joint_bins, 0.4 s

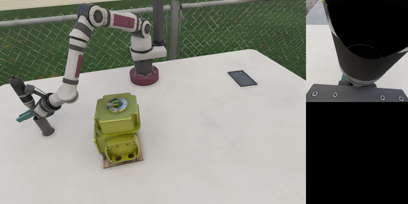R joints 44 61 84 -119 59 -54, 289 -540 93, -17 -89 -43, -98 19 0, 10. Camera 866 -125 561, -74 15 -65, 22 97 -4

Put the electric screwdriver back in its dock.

128 132 126 126 128 131 1
